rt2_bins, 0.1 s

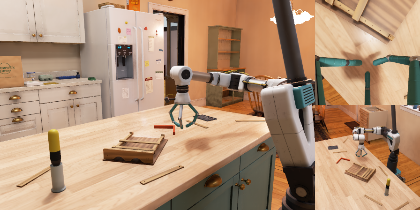R 568 -8 68, 0 -2 -100, 51 -86 1, 33, tips 0 -23 167, 20 12 167, -20 12 167. Base. Camera -176 916 446, 69 -69 -20, -71 -70 -1

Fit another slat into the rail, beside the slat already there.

0 128 124 128 129 128 128 206 128 128 128 128 128 128 128 128 128 128 125 128
